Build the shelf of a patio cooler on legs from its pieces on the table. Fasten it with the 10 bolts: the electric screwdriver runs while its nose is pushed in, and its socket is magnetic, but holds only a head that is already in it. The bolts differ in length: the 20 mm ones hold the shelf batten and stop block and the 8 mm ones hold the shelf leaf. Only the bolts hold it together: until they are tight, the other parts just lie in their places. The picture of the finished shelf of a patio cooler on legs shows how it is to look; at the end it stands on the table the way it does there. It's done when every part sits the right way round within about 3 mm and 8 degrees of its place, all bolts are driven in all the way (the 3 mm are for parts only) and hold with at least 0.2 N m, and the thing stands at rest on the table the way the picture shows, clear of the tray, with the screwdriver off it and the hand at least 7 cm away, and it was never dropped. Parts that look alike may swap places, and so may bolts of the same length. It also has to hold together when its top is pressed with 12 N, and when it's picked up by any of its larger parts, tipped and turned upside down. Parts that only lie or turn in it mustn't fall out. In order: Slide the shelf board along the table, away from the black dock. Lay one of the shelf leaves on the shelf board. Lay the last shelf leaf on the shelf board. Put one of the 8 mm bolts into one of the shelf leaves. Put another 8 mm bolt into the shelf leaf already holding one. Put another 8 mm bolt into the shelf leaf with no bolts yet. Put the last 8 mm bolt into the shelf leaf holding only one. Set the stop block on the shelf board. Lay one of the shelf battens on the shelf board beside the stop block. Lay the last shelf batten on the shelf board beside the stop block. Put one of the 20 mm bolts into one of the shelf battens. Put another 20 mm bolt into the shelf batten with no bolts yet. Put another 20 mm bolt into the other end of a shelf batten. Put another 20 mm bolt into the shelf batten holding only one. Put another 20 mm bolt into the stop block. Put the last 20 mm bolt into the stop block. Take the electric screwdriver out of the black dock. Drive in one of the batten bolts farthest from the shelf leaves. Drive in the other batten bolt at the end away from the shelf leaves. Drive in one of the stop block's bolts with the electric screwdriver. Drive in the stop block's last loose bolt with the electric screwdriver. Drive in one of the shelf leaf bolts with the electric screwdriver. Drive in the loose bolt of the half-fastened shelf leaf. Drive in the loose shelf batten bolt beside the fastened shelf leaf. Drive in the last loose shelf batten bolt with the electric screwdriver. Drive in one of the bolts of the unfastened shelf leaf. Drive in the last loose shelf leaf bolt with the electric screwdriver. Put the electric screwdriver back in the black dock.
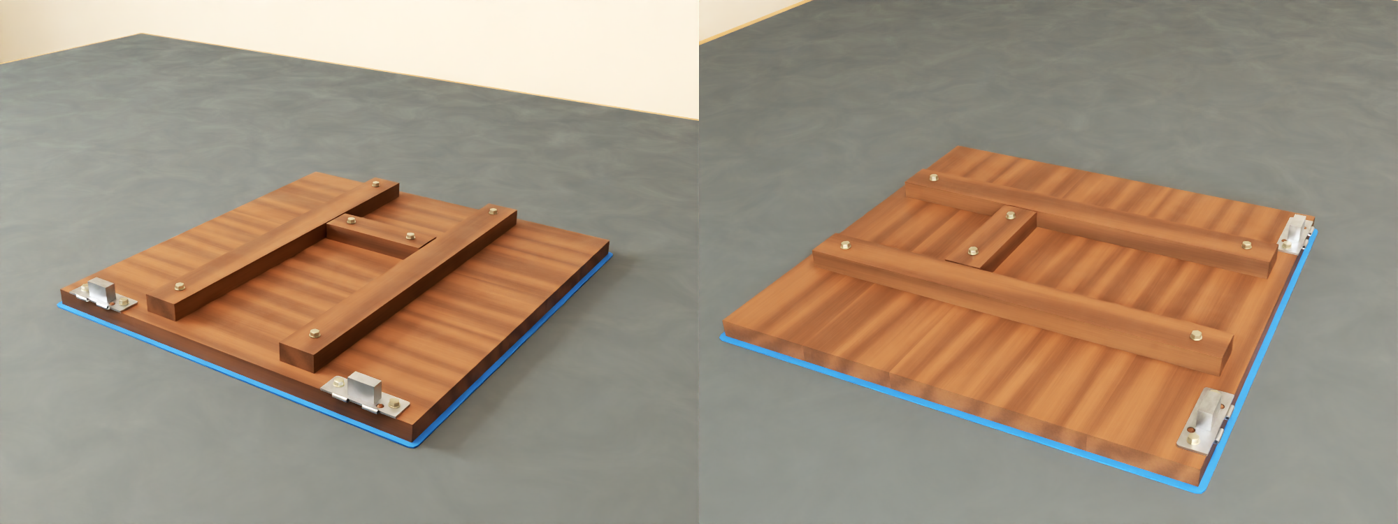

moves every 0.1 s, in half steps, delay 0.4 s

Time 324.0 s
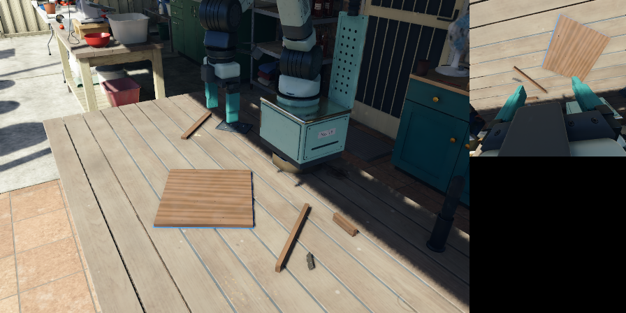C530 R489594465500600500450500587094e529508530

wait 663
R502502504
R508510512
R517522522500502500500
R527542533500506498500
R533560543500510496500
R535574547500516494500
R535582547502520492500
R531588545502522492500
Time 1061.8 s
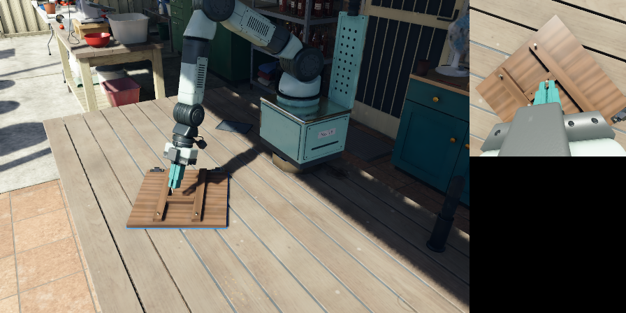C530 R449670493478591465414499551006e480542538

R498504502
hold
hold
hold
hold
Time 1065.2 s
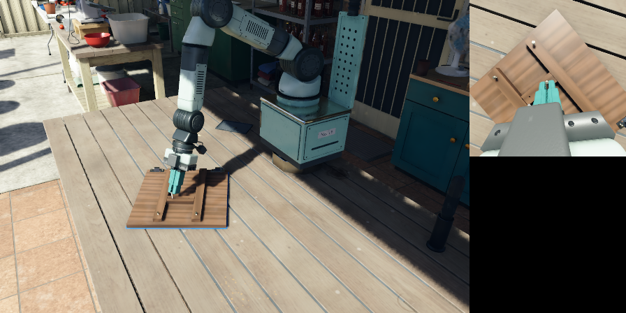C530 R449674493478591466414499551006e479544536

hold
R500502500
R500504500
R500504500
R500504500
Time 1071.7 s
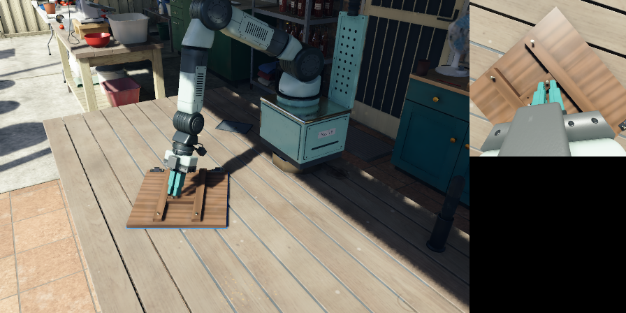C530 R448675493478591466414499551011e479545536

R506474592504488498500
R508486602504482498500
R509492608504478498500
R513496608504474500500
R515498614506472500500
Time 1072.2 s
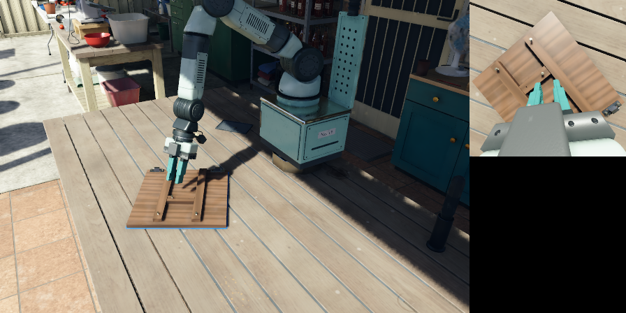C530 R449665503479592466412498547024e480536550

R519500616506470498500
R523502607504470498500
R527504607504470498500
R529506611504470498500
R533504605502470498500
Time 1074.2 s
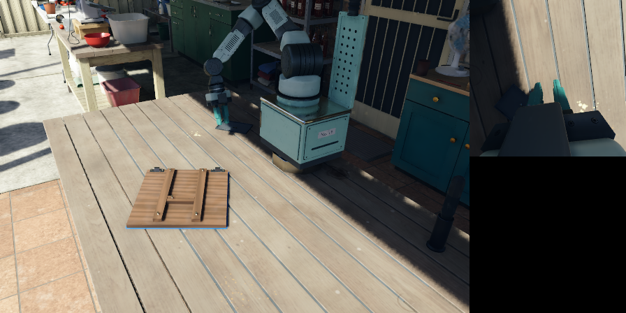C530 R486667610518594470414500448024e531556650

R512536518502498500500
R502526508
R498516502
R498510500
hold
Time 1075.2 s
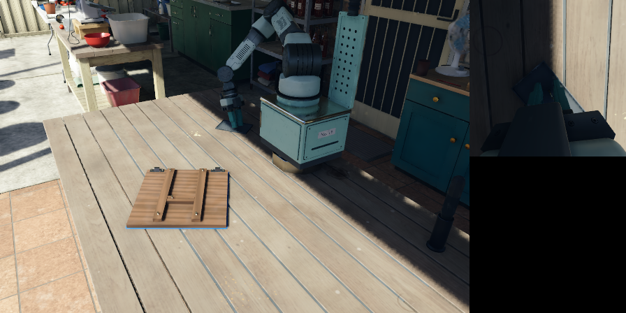C530 R500680629523593471422500437024e541566655

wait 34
R500500500500500500489
hold
R500502500
R500504500
R498506500
R498508500
R500508500
hold
R500504502
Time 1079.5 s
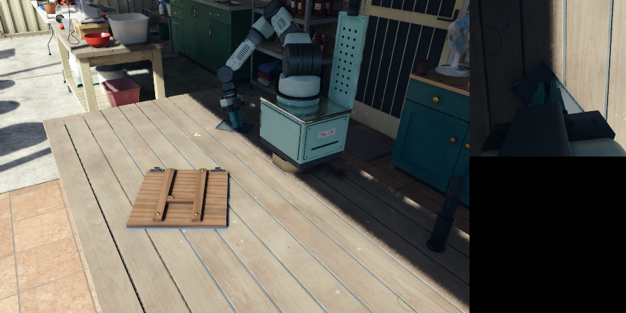C530 R500680629523593471422500437013e541566656

hold
hold
R500500500500500500487
hold
hold
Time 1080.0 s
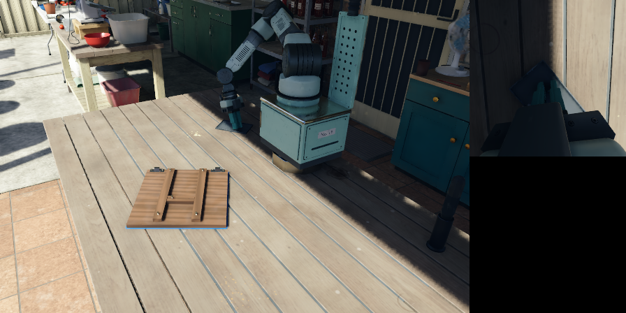C530 R500682629523593471422500437013e541567656

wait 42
R500494500
R500480498e510490500
R496466496500502500500
R482454490502510500500
R461450479504520500500
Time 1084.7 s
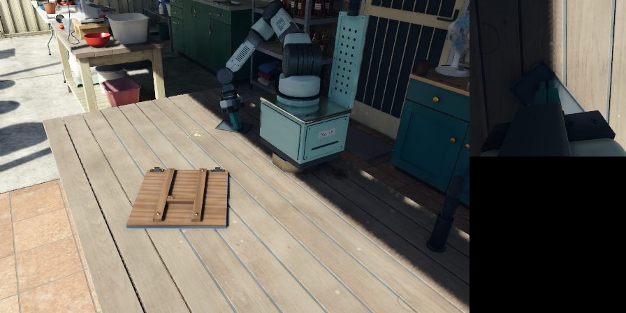C530 R500682629523593471422500437006e541567656

R437460461508536502500
R425478450510550502500
R421488446510558504500e445476479
R421492444510562504500
R425496442506564504500
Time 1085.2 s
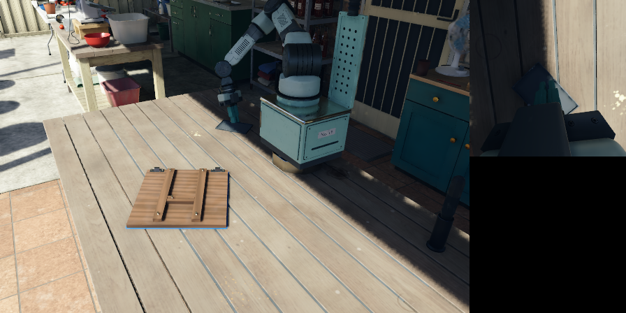C530 R494672626520594471416501446006e539559653

R427498440504564504500
R431498440502562506500
R434500438500562506500
R438502435496562506500
R438506429494564504500
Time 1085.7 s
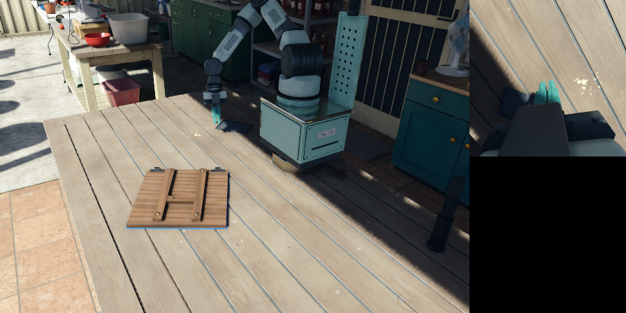C530 R476669613504596473400502491006e526553647

R440508423492564504500
R446512423490560504500
R452524427490550506500
R463536441492538504500
R477542463496522502500
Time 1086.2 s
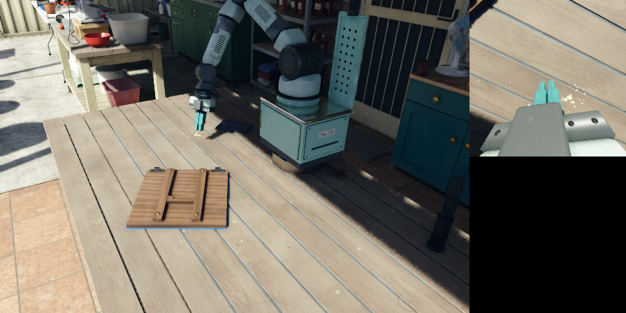C530 R457670594483595475414498552006e499542625

R488542480498510502500
R498532494
R502520498
R502512500
R500506500500500500518
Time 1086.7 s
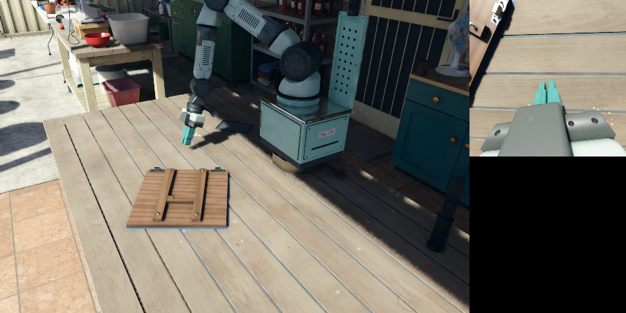C530 R447677580471593476437500577006e483544606

hold
R500500500
hold
hold
hold
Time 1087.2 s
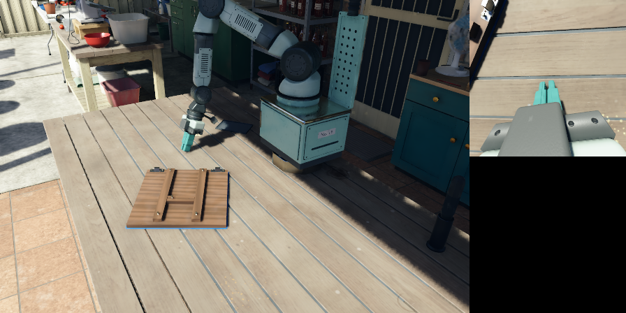C530 R447682579471593476438500578010e479548604

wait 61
R502498502504498494500
R502496504510496488500
R504496504519494478500
R506498506529492465500
R506498506539492457500
R506496506545490453500
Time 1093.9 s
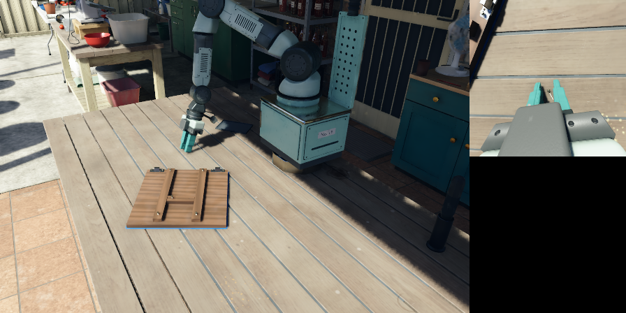C530 R447682579475594479437500577024e479547602

R506494506547488453500
R506494506549488451500e466544409
R504496504551490451500
R502498504551490453500
R502498502551488457500
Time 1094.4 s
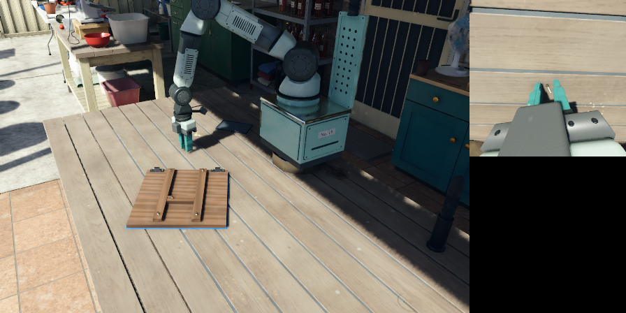C530 R449681581511599511430500572024e472547579

R504498502551488459500
R504498500543490465500
R502500500535492471500
R500500502526494481500
R502500502516496488500
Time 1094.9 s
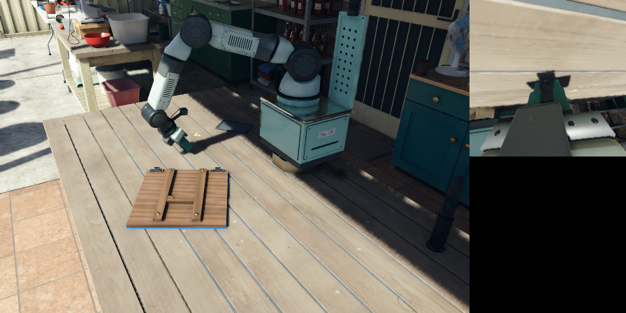C530 R449680582542576550424500565024e465563562

R502500502508498494500
R502502502504500496500
R502502502
hold
hold
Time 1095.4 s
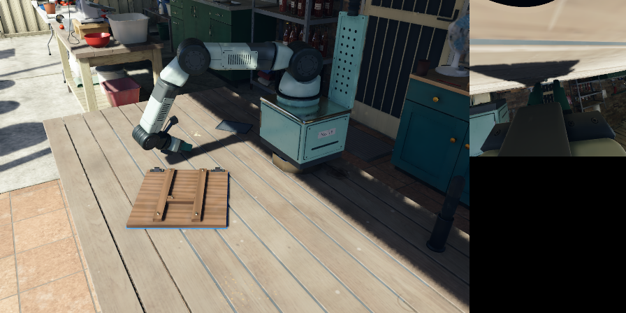C530 R450680582552551568421500561024e463581549

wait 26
R500500500500500500490
hold
R500502498
R500504498
R500504500
R500504500
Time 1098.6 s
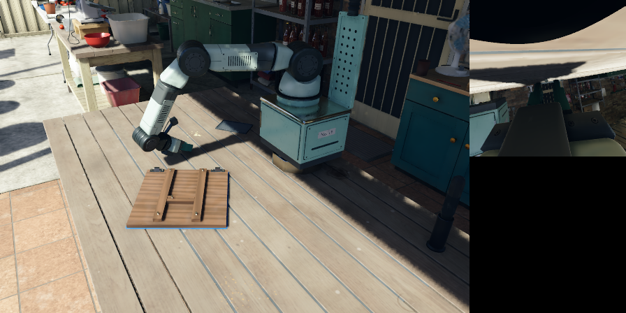C530 R450680582553551568421500561019e463582549

hold
hold
R500500500500500500486
hold
hold
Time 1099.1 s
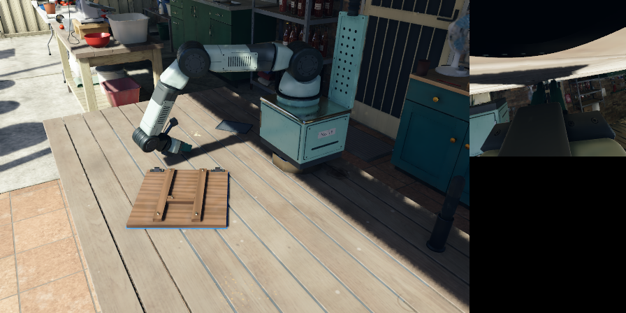C530 R450681582553550568421500561014e463583549

hold
hold
hold
hold
hold
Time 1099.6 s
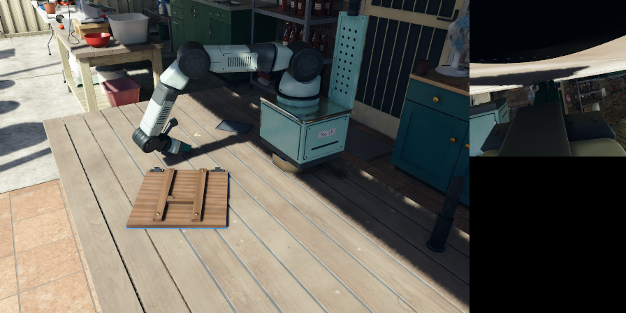C530 R450681582553550568421500561006e463583549

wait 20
R500496500
R500480500
R500464492498500502500
R501450474494500504500
R505446450488500508500
R508450420476498515500
R514462402464498521500
R517474394455498527500e532396513
R517480388449498531500
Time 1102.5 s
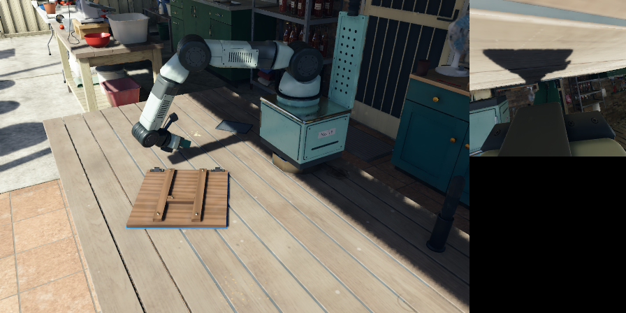C530 R450674580552552567421500561006e464576549

R515482386445498533500
R515482382445498535500
R517486382445496535500
R517490382445496535500
R517494384445496535500
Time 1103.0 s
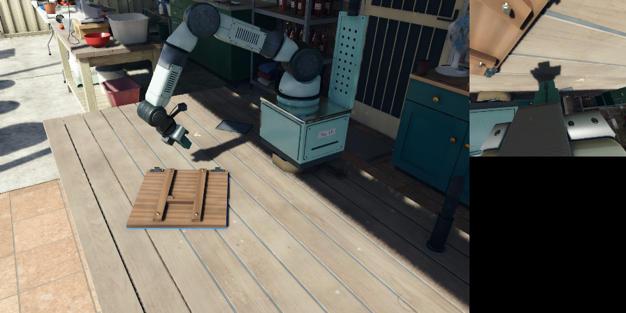C530 R454665552534584543419503558006e474545549

R515496388449496535500
R515500392451496535500
R514506398457496531500
R514516400463498525500
R512528412472498519500
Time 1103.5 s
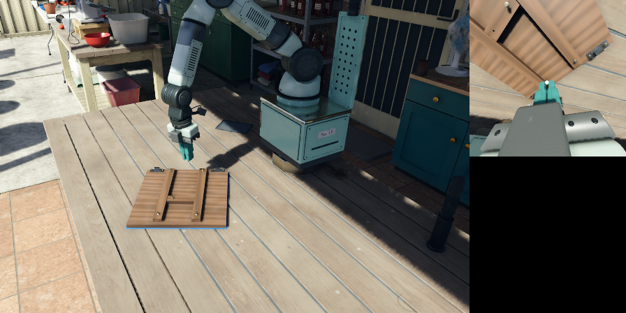C530 R458662521502600498415503553006e484531550

R507538440484498512500
R503542468
R500532488498500502500
R500522496
R500516500
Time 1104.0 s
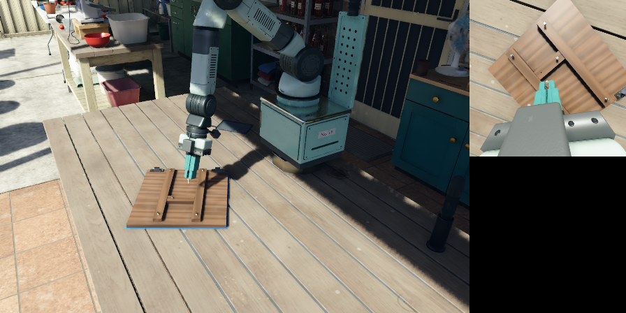C530 R461665497482593468414501551006e488533536

R502512500
R502508500
hold
hold
hold
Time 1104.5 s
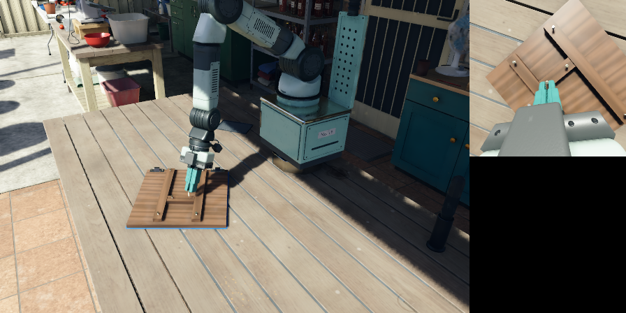C530 R462672493479591464414500550006e486539529

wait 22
R500502500
hold
R500504500
hold
hold
hold
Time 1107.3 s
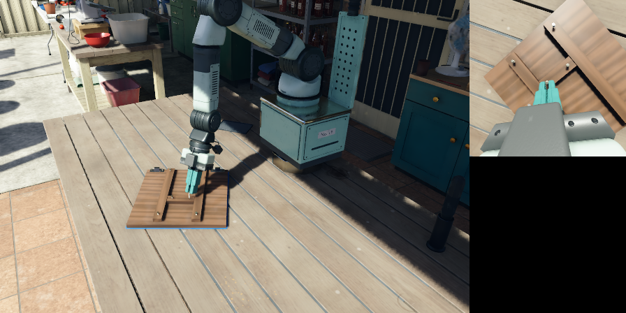C530 R462673493479591465414500550006e486540528

R502502500
hold
R500502500
hold
R498502500
R500504500
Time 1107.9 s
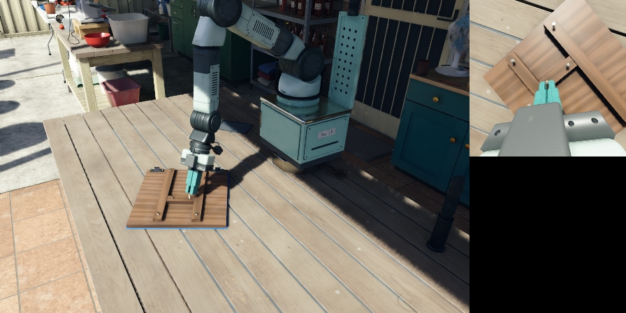C530 R462674493479591465414500550006e486541528

R500504500
R500504500
R500504500500500500514
R500502500500500500505
hold
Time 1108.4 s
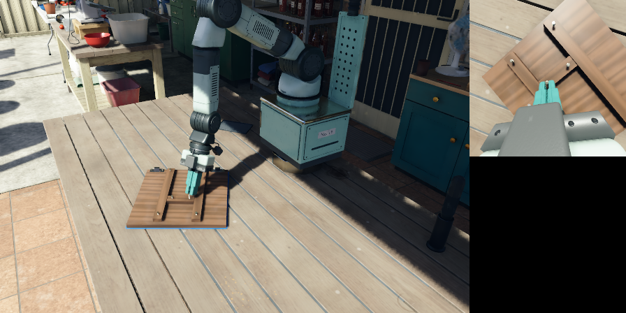C530 R462675493479591465414500550006e485542528

hold
hold
hold
hold
hold
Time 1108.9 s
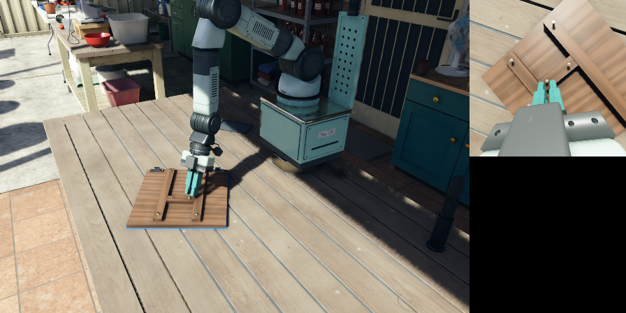C530 R462675493479591465414500550011e485542527

hold
hold
hold
hold
hold
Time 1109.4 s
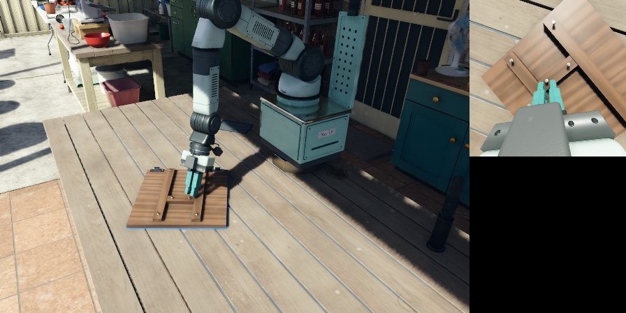C530 R462675493479591465414500550011e485542527

hold
hold
hold
hold
hold
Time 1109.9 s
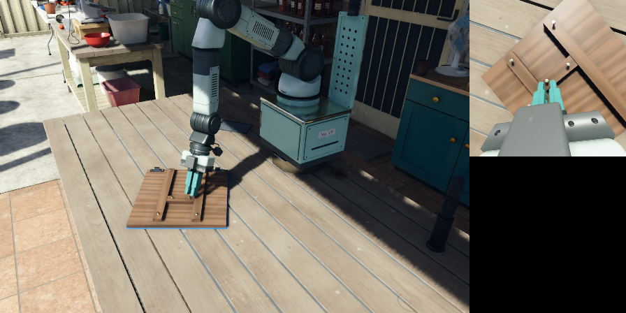C530 R462675493479591465414500550011e485542527

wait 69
R500498500
R500484498
R506470496500500500537
R522458485
R541456475502498500500
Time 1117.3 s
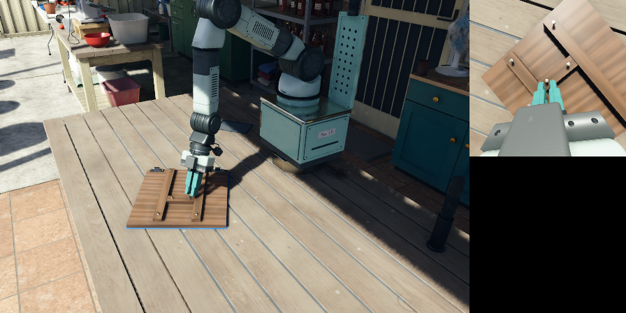C530 R462675493479591465414500550011e485542527

R563456460502494500500
R577460452504492500500
R587464446506492502500
R589468448508490502500
R589468450508486502500
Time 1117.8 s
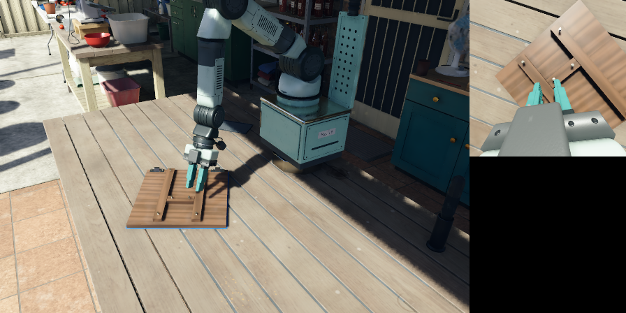C530 R468666489479591465413499550041e494533525

R589468450510484502500
R595468452510484502500
R593468458510484500500
R597470460510482500500
R595472460510482500500
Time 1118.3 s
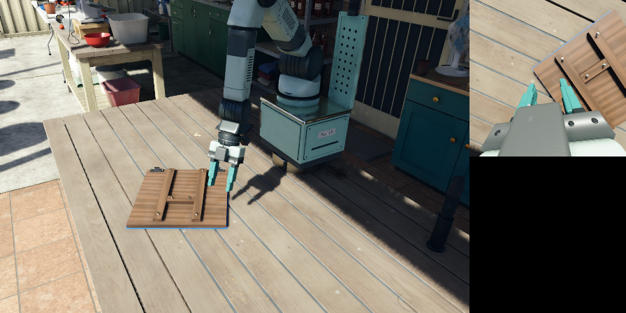C530 R490657475482593468409495540048e518524513

R599470460510480502500
R597468462510482500500
R597470464510482500500
R595474468510482500500
R599476468510482500500
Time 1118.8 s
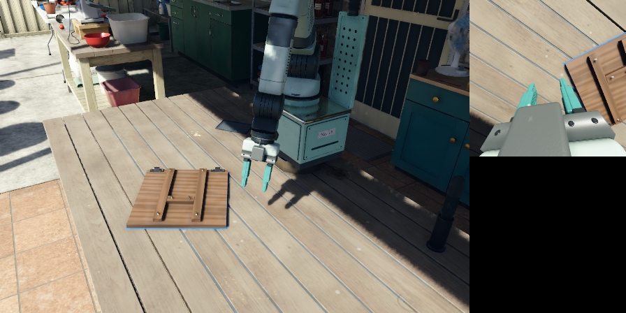C530 R513650465485595474404492527048e536519510

R599476470510482500500
R601474472508482498500
R599474474508482498500
R603472476508482498500
R604472480510480498500
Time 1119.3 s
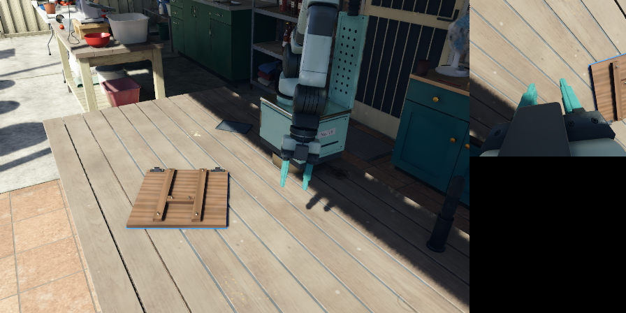C530 R538642456489597481401490510048e555517511

R602474482510480498500
R606474483508482498500
R606474487508482498500
R608474491508482498500
R608474491508480496500
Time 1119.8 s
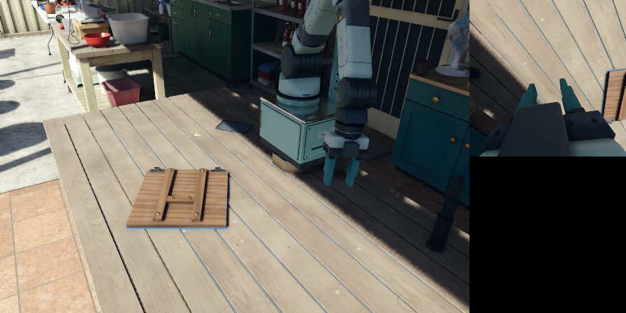C530 R565635449492599487401491492048e565517512

R606474491508482496500
R604474494508482496500
R606476495506484496500
R606476499506486498500
R602478500504490498500
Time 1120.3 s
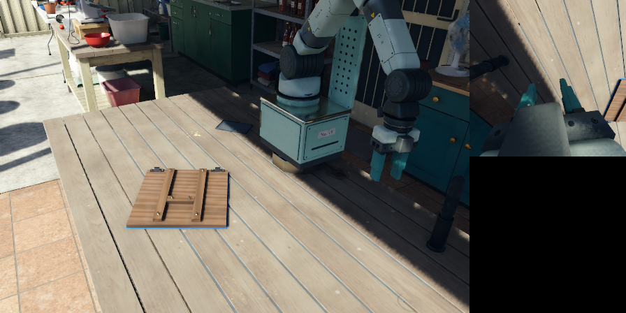C530 R595628445496600494404495473048e576521510

R602482502502492498500
R592492500502494498500
R570506500
R544518499500498498500
R520520500
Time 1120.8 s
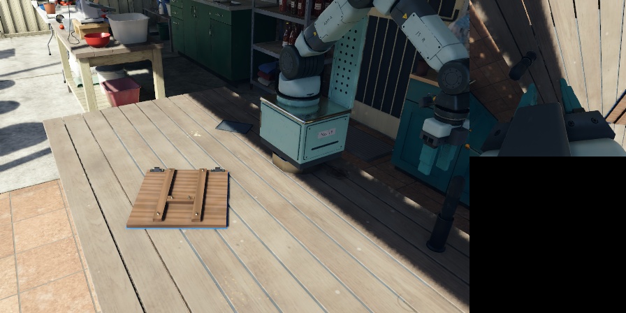C530 R620622444499600499407499462048e584526508

R504518500
hold
hold
hold
hold
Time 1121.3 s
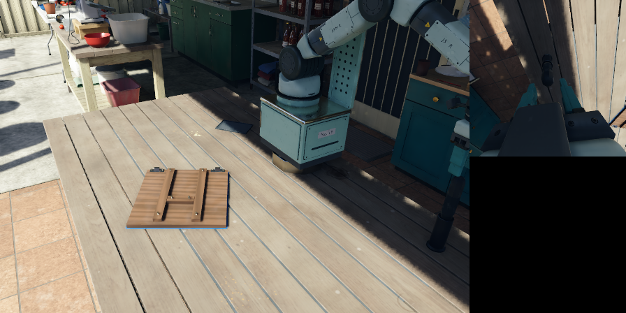C530 R636624444500600500409500459048e592533505

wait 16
R500512500
R500530500
R500550500
R500562498
R498562500
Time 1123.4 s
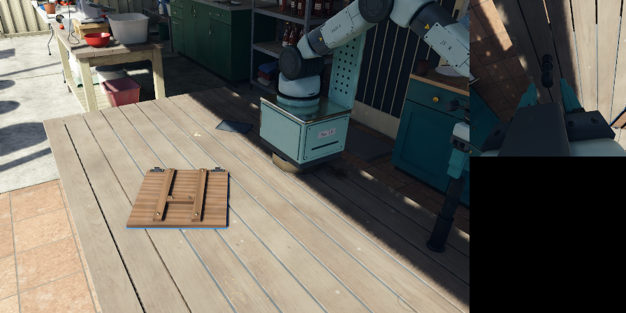C530 R636624444500600499409500459048e592533505

R498554500
R500536500
R500524500
R500510500
R500504500
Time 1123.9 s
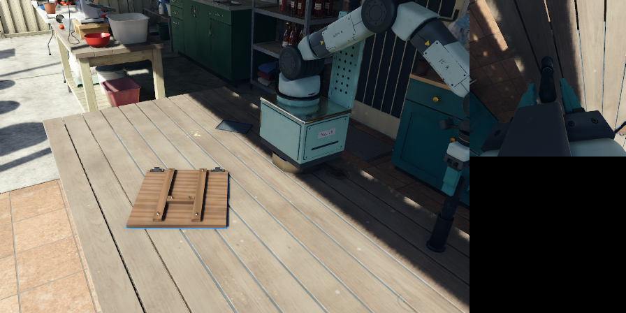C530 R635638444500600500409500459048e593539502

hold
R500500500500500500460
R500500500500500500460
R500500500500500500460
R500500500500500500463
hold
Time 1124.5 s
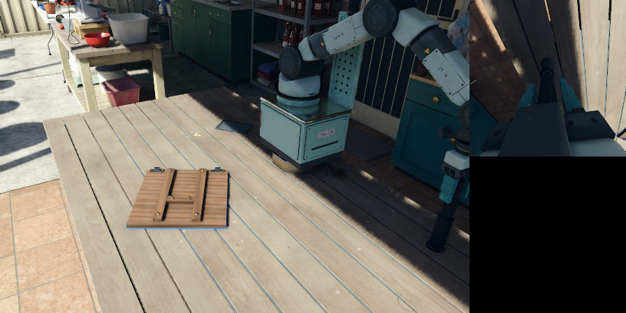C530 R635643444500600500409500459048e594541501

hold
hold
hold
hold
hold
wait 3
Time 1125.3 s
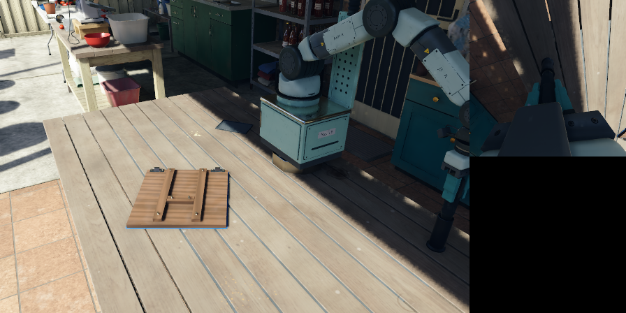C530 R636642444501600500409500459029e594541500

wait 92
Re490500494
R500498500e482502488
R500486500
R500468500
R500442500
R500422500
R500406500
R500400500
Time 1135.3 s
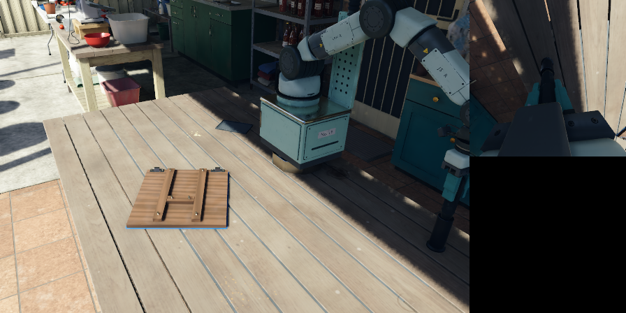C530 R635641444500600500409500459029e592541499

R494406500
R484426502
R458448505
R430464510
R408480512
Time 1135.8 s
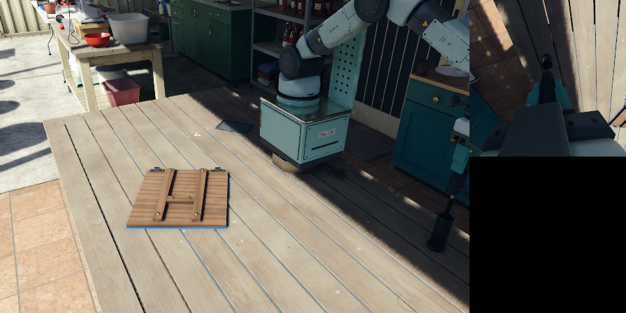C530 R635617444500600499409500459029e588531505

R396488514
R390496517
R390500517
R392502517
R392502517
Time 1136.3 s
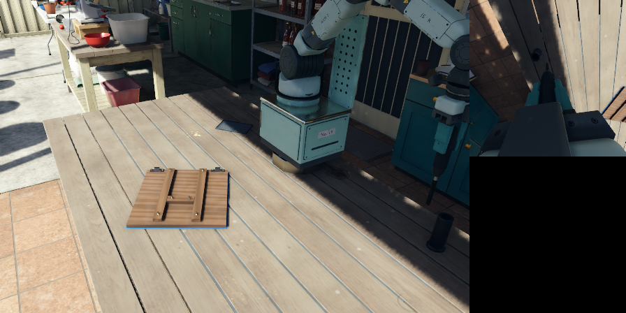C530 R616609447500600499409500459029e576520511

R392504517
R390506515
R392508515
R388508517
R390506517
